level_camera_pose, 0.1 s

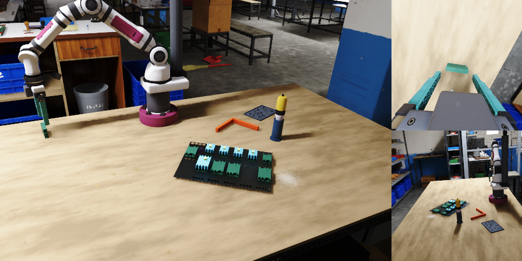R -576 547 1105, 0 100 0, -59 0 80, 80. Camera 621, 1 47 88, 100 -2 0
R356637526500600500441500580080

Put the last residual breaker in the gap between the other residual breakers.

R355642526500600500445500584080
